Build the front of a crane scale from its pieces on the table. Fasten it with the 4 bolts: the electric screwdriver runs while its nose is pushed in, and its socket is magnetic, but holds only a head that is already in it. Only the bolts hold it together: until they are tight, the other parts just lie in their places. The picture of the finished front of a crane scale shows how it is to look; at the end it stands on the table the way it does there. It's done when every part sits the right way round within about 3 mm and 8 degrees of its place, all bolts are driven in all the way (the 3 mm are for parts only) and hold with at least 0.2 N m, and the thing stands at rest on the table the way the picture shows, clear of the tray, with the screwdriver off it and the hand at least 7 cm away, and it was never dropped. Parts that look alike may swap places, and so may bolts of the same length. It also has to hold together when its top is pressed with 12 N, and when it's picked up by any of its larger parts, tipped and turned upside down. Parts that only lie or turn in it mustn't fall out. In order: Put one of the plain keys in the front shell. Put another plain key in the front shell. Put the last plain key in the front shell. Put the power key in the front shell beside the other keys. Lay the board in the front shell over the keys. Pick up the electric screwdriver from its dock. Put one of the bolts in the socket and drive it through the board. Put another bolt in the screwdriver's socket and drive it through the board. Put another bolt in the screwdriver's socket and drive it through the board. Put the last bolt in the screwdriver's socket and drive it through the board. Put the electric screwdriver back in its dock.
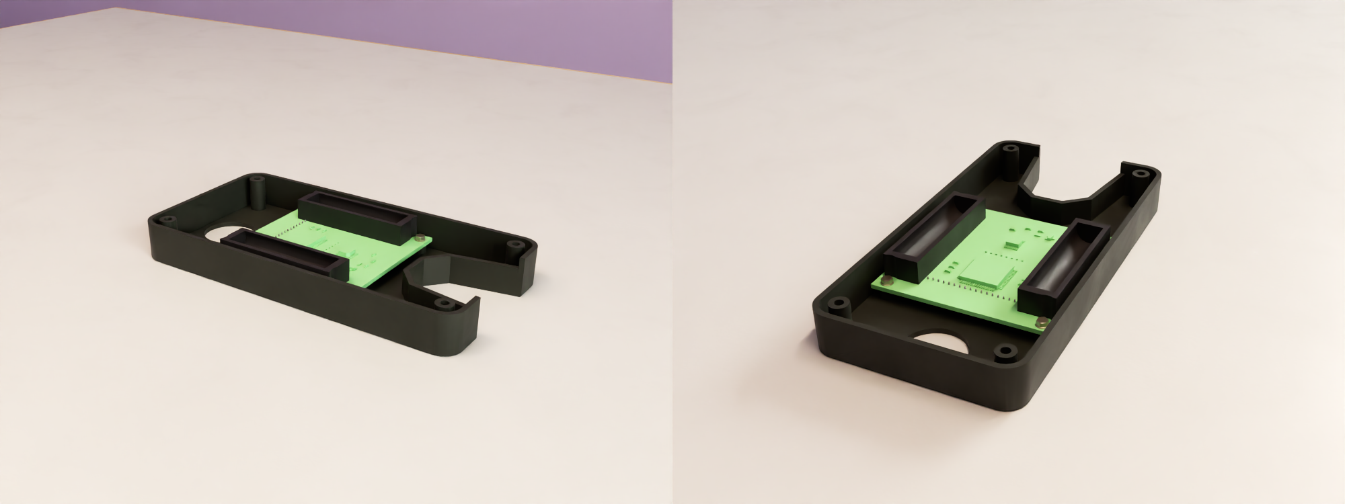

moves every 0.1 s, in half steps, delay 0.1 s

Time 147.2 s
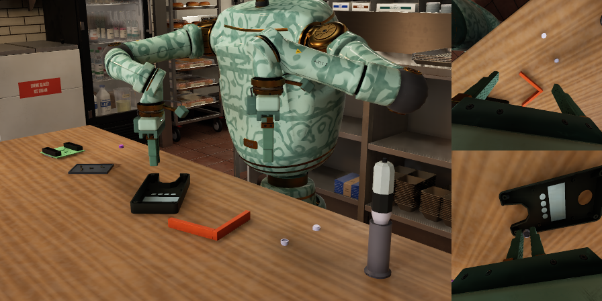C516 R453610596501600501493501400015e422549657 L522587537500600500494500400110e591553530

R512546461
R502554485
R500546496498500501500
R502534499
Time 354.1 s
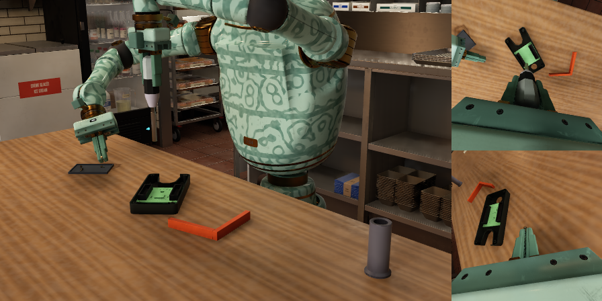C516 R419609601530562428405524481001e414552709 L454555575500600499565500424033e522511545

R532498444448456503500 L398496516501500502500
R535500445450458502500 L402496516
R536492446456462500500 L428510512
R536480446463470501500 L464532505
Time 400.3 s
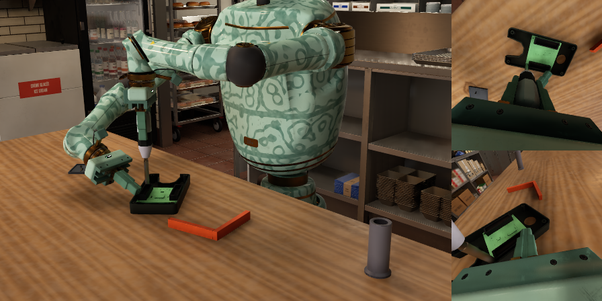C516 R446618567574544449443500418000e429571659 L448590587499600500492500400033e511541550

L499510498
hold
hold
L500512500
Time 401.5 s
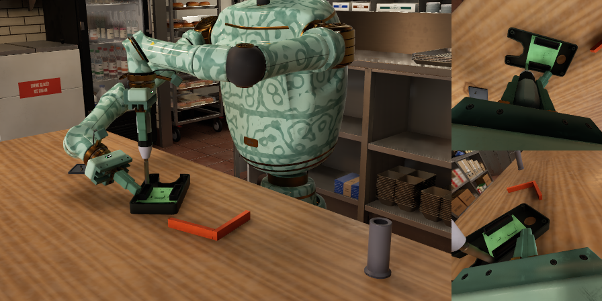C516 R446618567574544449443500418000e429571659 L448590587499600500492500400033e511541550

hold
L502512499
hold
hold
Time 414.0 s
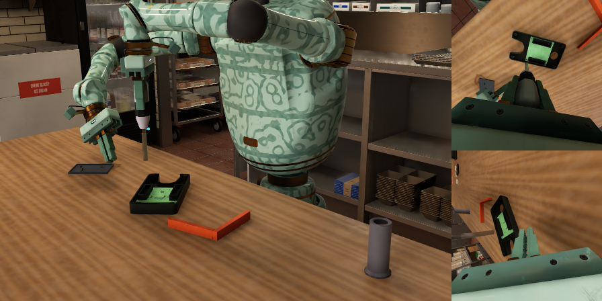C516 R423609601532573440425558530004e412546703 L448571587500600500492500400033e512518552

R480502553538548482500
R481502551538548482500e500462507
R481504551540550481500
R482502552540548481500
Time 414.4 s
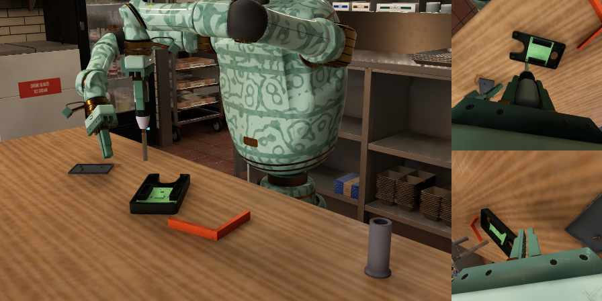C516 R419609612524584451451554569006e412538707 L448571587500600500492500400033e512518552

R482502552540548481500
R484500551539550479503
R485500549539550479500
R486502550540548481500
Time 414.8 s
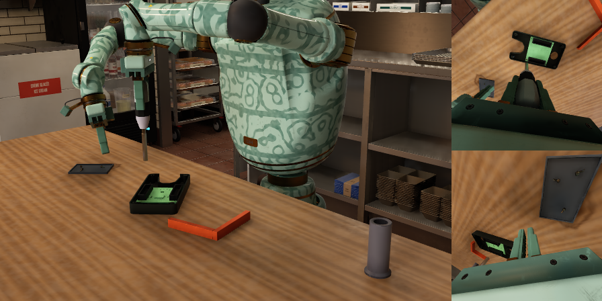C516 R415610623522592468488535593008e412534708 L448571587500600500492500400033e512518552

R484506551538546482500
R487514549534542482500
R491532536525532487500
R496546521517520493500
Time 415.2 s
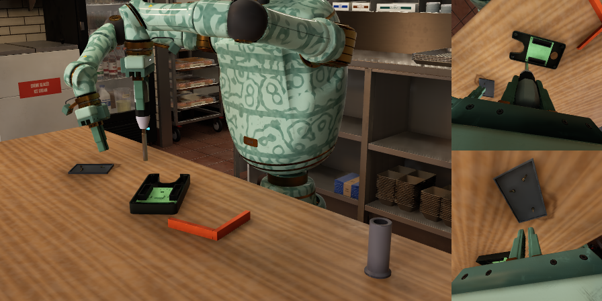C516 R411612633527595485524508597008e412532707 L448571587500600500492500400033e512517552

R501546509
R502534503
R501518502500500500500
hold
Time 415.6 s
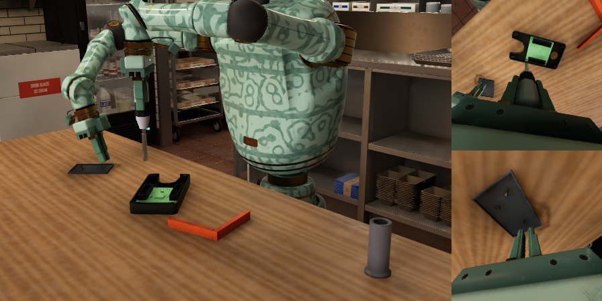C516 R410621636529595490533500594008e412536705 L448571587500600500492500400033e512518552

hold
hold
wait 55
R503500501501500502500
R503504501503496510500
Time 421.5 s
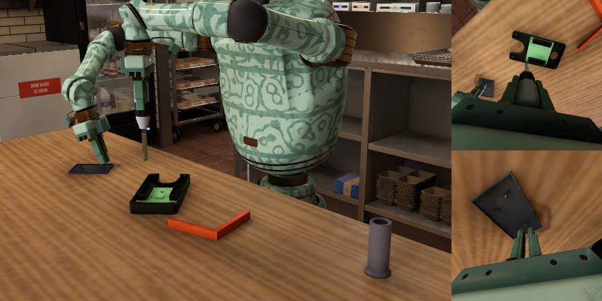C516 R410622636529595490533500594008e412536705 L448571587500600500492500400033e512518552

R503508501507494519500e499482487
R503508501505496516500
R502506499
R501506502501500502500
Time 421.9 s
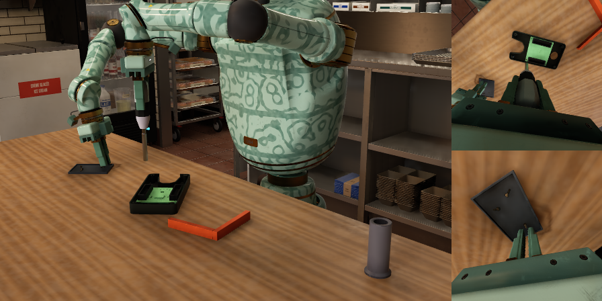C516 R411623636520598494530500595008e411534703 L448571587500600500492500400033e512517552

R501506502
R501504502
R501504502
R501504502
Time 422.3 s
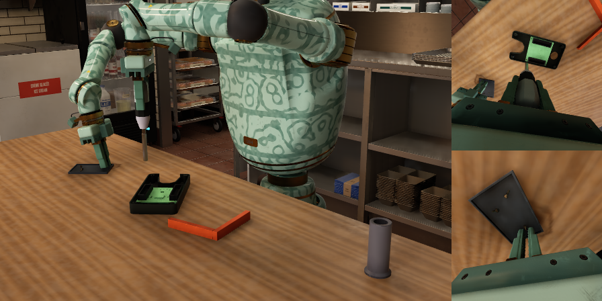C516 R411625636520598494531500595008e411535702 L448571587500600500492500400033e512518552

R500506500
hold
R500498500
hold
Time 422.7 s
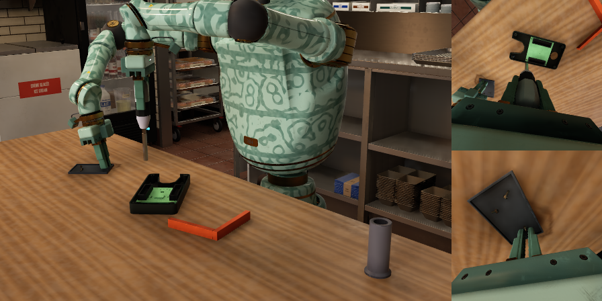C516 R411625636520598494531500595008e411535702 L448571587500600500492500400033e512517552

hold
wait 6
R501498502
R501500502
R501500502500500500492
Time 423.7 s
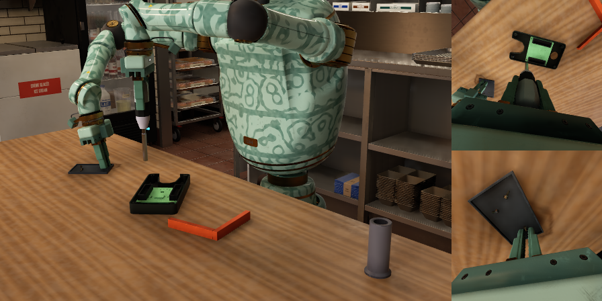C516 R410625636520598494531500595008e411535702 L448571587500600500492500400033e512518552

R501500502
hold
hold
hold
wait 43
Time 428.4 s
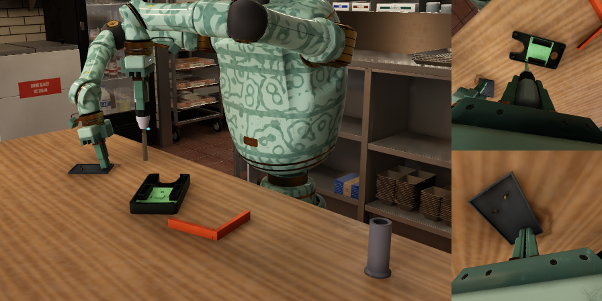C516 R410625637520598494531500595002e411535702 L448571587500600500492500400033e512518552

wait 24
R501498502
R500484500
R501462497498498501500
R501438490493492504500
R500426481488482507500
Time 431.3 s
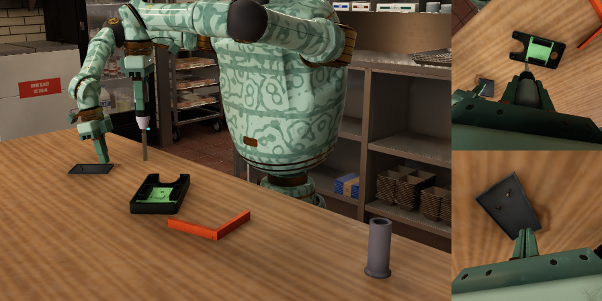C516 R410620636519598493529501596002e412533703 L448571587500600500492500400033e512518552

R503442470478468511500
R507466461469456514500
R510486454464450517500
R510496454462448518500
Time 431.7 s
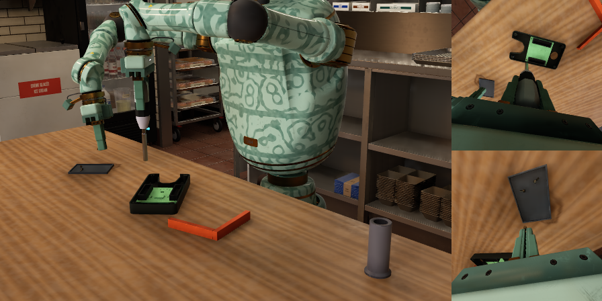C516 R411610629514597480503520598002e412529707 L448571587500600500492500400033e512518552

R512498453462448518500
R513498455464450517500
R513498455462450518500e500518504
R511498456462448518500
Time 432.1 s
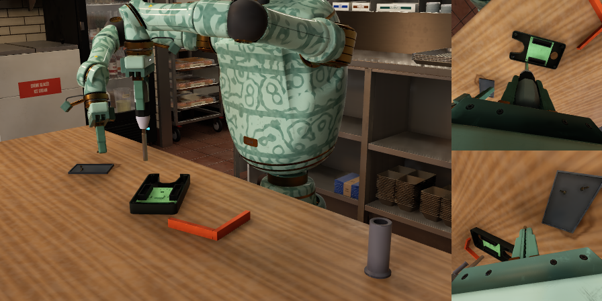C516 R414609619513591460464542583002e412533709 L448571587500600500492500400033e512518552

R512498458462448518500
R512500458464450517500 L499496498
R512500458462450518500 L488492491496496505500
R512498458462448518500 L474488480491488512500
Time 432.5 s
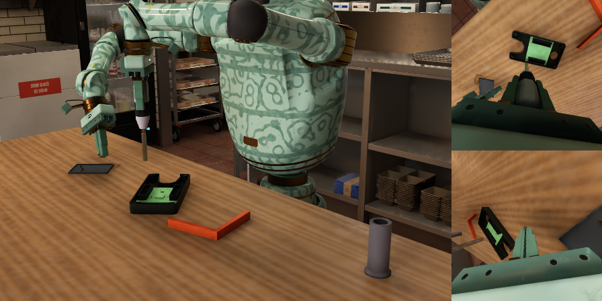C516 R416609610521579443431554549002e412539709 L447571587499600500492499400033e512517552

R513496460464448517500 L454484465484480524500
R515496459464450517500 L436480454479474531500
R515498459462450518500 L426472446481466535500
R516498460462448518500 L426464446485460534500
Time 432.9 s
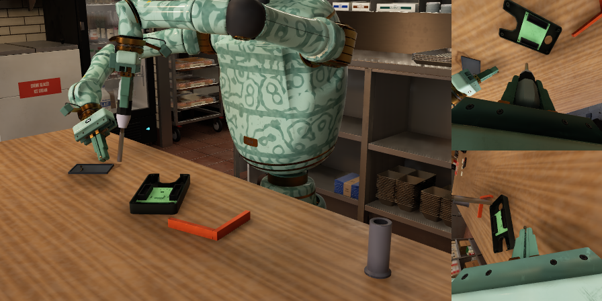C516 R419609601535566434414551505002e413548706 L436568579483598486510487401033e511516554

R517498462462448518500 L443458462497454523500
R518498464462448518500 L464456482511450510500
R519498465462448518500 L490460506522452494500
R520498467465450519500 L511466522529456483500
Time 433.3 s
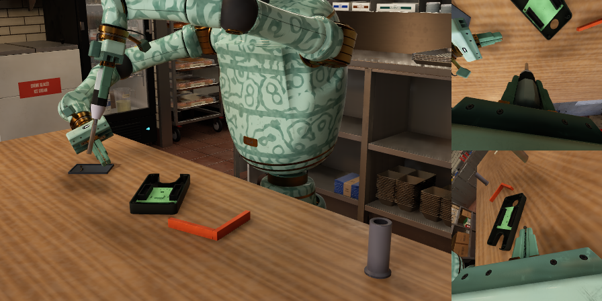C516 R422609594551555434414538465002e414558697 L426561572477595479540490409033e507513559

R517496466465450519500 L520476530531464474500
R516494465465450519500 L524490532529472474500
R523490463468456517500 L516514523518484483500e483526515
R530484464475466513500 L508532509508492493500
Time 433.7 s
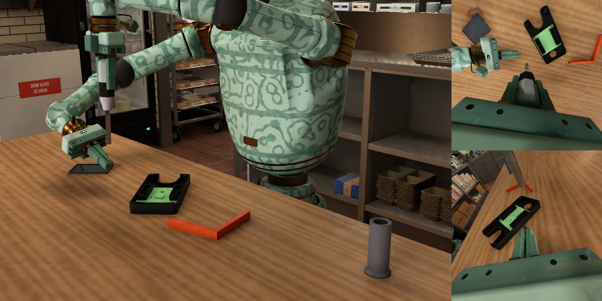C516 R426608586570545444434510426002e417563681 L429557578498600498564500423033e502512568

R532480472486482508500 L504532502502498499500
R527476482495494503500 L503520501
R517484493
L503500501
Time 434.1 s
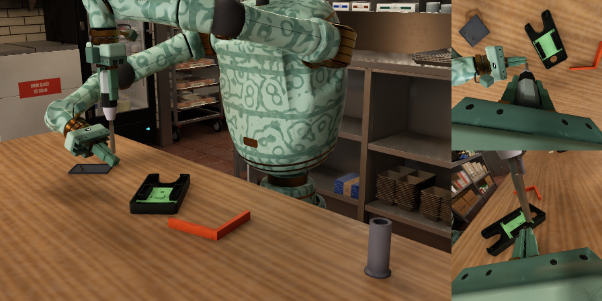C516 R431604581574544449443500418002e419562673 L430563578499600500565500424033e501517567

L502498499
R501498502
hold
hold
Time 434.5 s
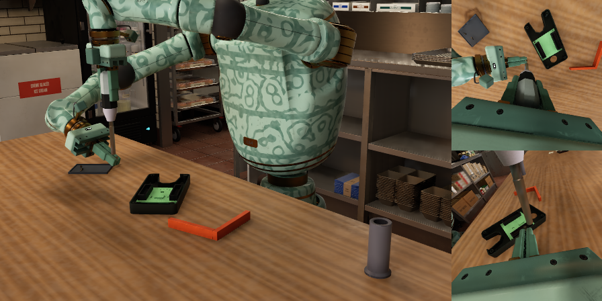C516 R431604581574543449443500418002e419562673 L430563578499600500565500424033e502517566

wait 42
L504498502
L508500509
L510502513
L509502511
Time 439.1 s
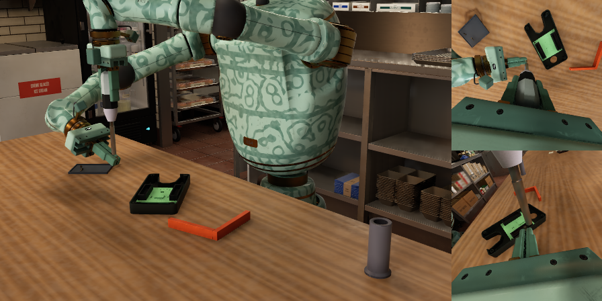C516 R431604581574543449443500418002e419562673 L430564578499600500565500424033e502517566

L506502506
L504502502
L503502501
L503502501
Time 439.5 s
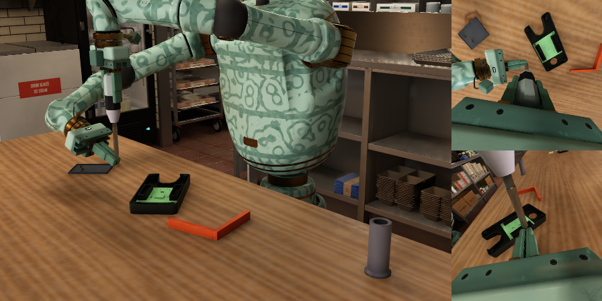C516 R431604581574543449443500418002e419562673 L431565580499600500565500424033e503517565

L501500502500510500500
L502500499500530500500
L502498499500546500500
L503498501498552501500
